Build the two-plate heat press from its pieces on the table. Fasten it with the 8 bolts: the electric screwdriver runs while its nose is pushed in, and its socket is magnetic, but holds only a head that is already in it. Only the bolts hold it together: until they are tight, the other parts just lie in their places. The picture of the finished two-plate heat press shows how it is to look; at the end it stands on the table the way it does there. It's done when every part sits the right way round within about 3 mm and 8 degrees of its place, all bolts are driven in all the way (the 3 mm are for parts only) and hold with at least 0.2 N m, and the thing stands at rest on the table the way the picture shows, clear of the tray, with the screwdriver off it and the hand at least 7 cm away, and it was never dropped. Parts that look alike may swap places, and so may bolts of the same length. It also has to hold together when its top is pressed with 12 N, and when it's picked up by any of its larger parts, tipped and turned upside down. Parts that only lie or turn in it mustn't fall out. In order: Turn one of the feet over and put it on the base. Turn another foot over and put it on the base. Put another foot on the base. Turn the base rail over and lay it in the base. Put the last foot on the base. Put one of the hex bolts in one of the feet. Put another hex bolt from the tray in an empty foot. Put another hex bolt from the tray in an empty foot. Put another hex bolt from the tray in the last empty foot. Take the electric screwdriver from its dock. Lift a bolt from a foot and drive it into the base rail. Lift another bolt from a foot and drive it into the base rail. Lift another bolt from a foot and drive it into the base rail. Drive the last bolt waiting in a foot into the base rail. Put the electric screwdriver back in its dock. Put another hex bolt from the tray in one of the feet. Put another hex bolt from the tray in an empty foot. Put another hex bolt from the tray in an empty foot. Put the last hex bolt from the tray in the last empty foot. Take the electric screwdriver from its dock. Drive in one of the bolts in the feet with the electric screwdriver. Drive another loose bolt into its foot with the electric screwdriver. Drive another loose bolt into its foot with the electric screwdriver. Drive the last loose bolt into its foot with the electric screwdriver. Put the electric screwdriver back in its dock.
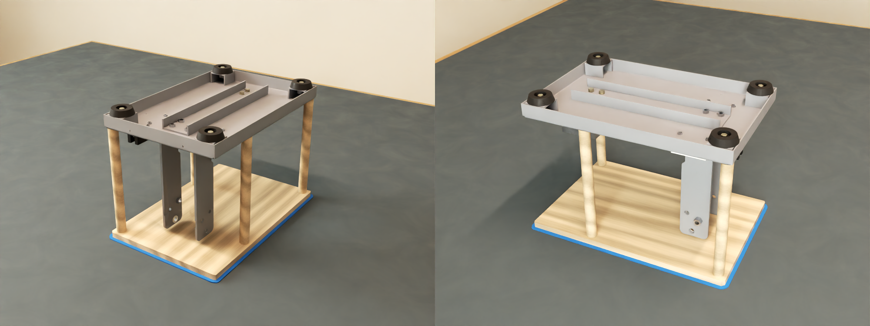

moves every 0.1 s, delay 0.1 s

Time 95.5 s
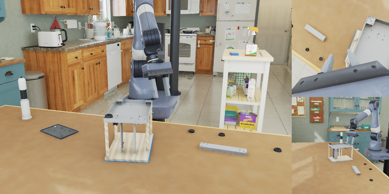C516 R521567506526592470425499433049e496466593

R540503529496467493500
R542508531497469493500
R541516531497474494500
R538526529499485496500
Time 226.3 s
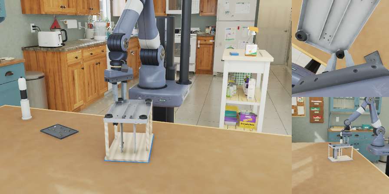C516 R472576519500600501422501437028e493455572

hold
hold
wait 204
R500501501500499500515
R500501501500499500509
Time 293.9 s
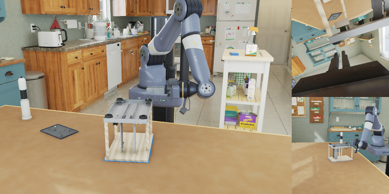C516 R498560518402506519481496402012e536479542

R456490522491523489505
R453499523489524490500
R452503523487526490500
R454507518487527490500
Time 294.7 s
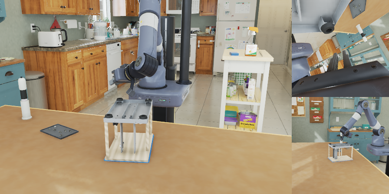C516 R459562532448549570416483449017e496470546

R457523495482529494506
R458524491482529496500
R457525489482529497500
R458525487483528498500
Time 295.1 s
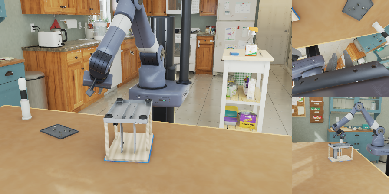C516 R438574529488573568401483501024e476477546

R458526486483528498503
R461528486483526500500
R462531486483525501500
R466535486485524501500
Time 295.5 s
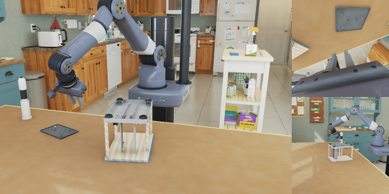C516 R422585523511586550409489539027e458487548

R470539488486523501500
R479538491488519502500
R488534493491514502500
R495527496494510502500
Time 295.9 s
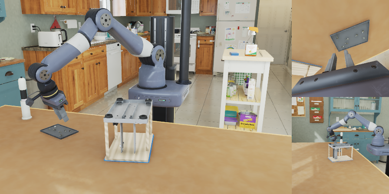C516 R410601518522593528426497567027e447498550

R499520498496506502500
R501511500
R501505501
hold
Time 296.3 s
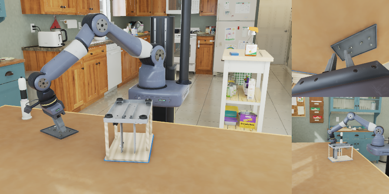C516 R410609517522595522431500573027e446501550

hold
hold
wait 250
R500499501500502500500
R498496504500509500500
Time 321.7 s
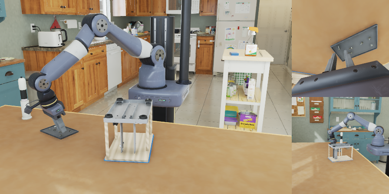C516 R410609517522595522431499573027e446501550

R496492509500518500500
R495491512500526500500
R495493513500530500500
R494494512499532500500
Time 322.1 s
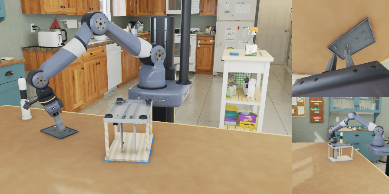C516 R408606521528595515456499590027e443497555

R494493511499532500500
R494494511500532500500
R494494510500532500500
R494495509500532500500
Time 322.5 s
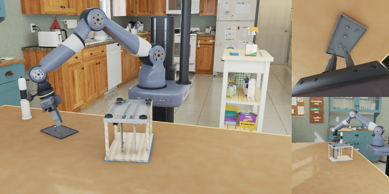C516 R405604525531595500503500600027e441493563

R494495510500531500500
R494495510500531500500
R493495510500531500500
R492496510500532500500
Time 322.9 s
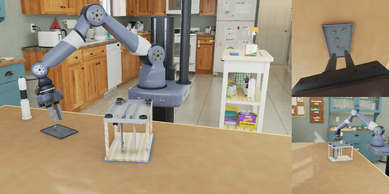C516 R402602529527595486548499588027e440488569

R492496510500532500500
R492498511500531500500
R491499511500532501500
R491502512500532501500
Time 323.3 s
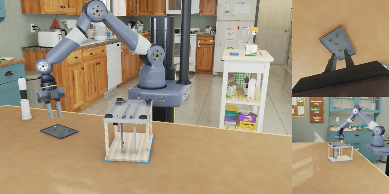C516 R398601534517595475583499555027e441484574

R492505511500531500500
R493509509500531500500
R495513507500530500500
R497513504500524500500
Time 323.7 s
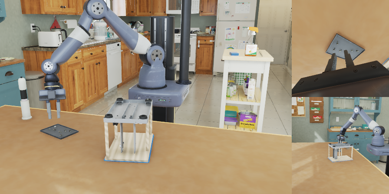C516 R394604538504595470599499510027e441483577

R498512502500518501500
R499507500500510501500
R501502500
hold
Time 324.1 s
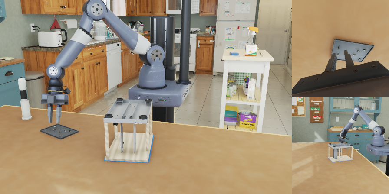C516 R394609539497595470599500488027e441484576

hold
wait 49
R500501500500500500485
R500507500
R500512500500501500500
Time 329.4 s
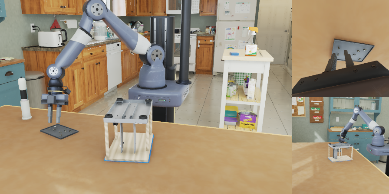C516 R393609538497595470599500488022e440485576

R500511500
R500507500
R500504500
R501503500
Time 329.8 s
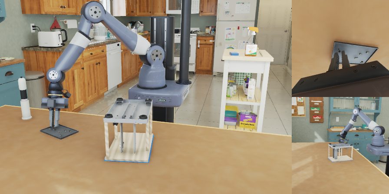C516 R393613538496595470599500487012e438487575

R501502500
R501502500
R500502500499500500488
hold
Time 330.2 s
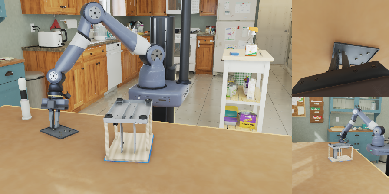C516 R393614538496595469599500487009e438488575

hold
hold
R502502500
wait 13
R502497500
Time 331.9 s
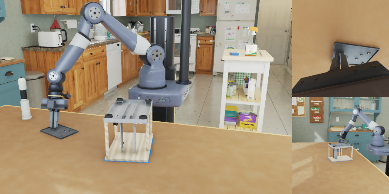C516 R393614538496595469599500487006e438488575

R502486500499498500500
R502471499496495501500
R503459496492491500500
R509456489488486500500
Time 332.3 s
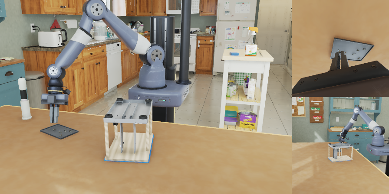C516 R394603537498593463600500494006e442481578

R520461478485483500500
R531468468483482498500
R537474463483481497500
R538480463483481496500
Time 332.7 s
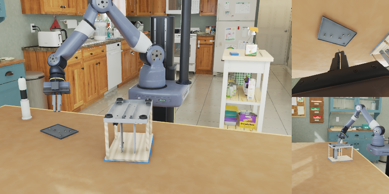C516 R405589525512582444598500520006e447475579

R540482463482479494500
R541483463482478492500
R541484463482479491500
R541484464483479490500
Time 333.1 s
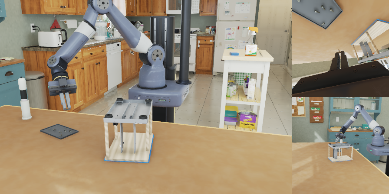C516 R422582509538563433587500549006e447478573

R541484465484478489500
R541485465484478487500
R541485466486479486500
R541485467488479486500
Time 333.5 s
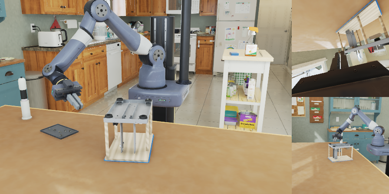C516 R442574492572536441564500577006e445488562

R541485468489480486500
R541485468490481485500
R539485468492483485500
R534488471494485487500
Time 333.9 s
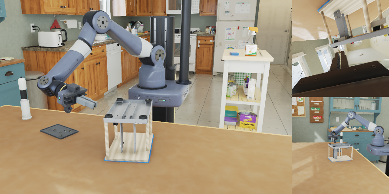C516 R457568480589515457543500590006e448501547

R530491475496487489500
R524494480497491491500
R517499487498494494500
R510503493
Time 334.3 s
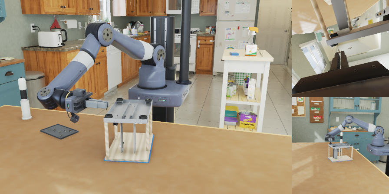C516 R467566471596501471529500596006e452511538

R505503496
R503501498500500500500
hold
hold
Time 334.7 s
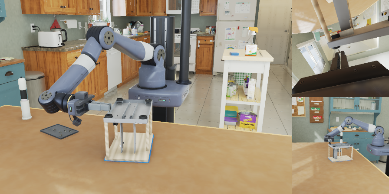C516 R469567469596500472528500596006e453513537

hold
hold
hold
hold
hold
hold
hold
hold
hold
hold
hold
hold
hold
hold
hold
R500499501
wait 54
R500501500
R499503499
R499505499
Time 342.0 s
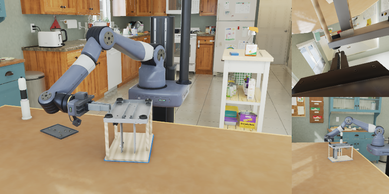C516 R468568469596500472528500596006e452514537

R499506499
R500505500
R501503500
R501502500
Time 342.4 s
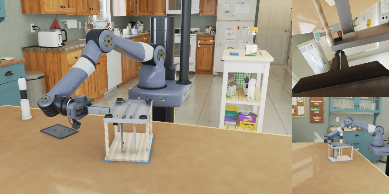C516 R468570469596500472528500596006e452516536

R501501501
hold
hold
R500499502
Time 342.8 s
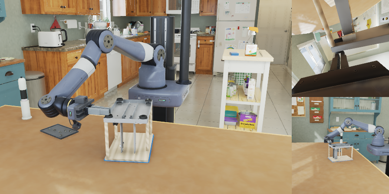C516 R468571469596500472528500596006e452516536

R499499501
R499500500
hold
R501500501
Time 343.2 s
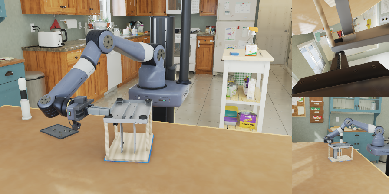C516 R468571469596500472528500596006e452516536

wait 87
R501500501
R501500501500500500514
R501500501500500500506
hold
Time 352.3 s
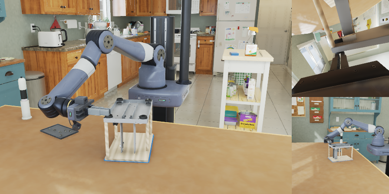C516 R468571469596500472528500596011e452516536

hold
R500498502
R499491503500502501500
R497483505500504503500
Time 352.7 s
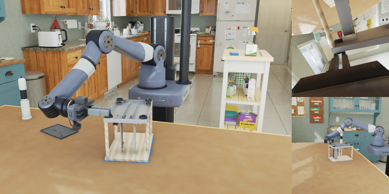C516 R468570469596501471529500596012e452514537

R489485516502510506500
R480493529504516510500
R474498538506520512500
R473501540508521513503
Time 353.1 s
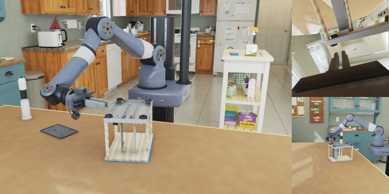C516 R462566477588512455545500589012e450495549

R471504542510524514500
R470506541512525514500
R467508540514526513500
R465511538515526511505
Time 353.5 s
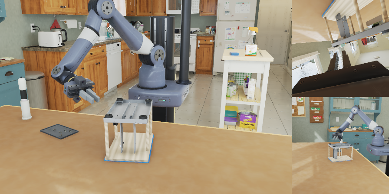C516 R449568495562536430575500566015e453476567

R463515535516526510500
R461518532517527509500
R459521529518527507500
R457523528518527505504
